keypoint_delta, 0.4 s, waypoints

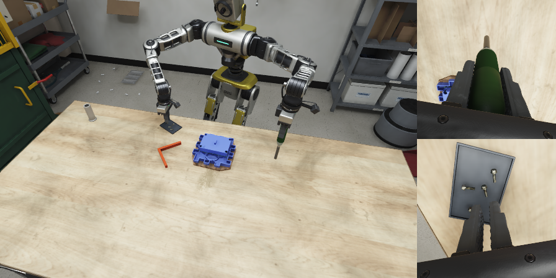R -240 919 1075, 0 100 0, -26 0 -97, 10. L 294 673 709, -1 100 0, -46 0 -89, 30. Base. Camera 983, 0 71 71, 100 0 0

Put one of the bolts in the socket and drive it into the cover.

R499523500501499504499499495 L500499500514500527486500474 B500500500
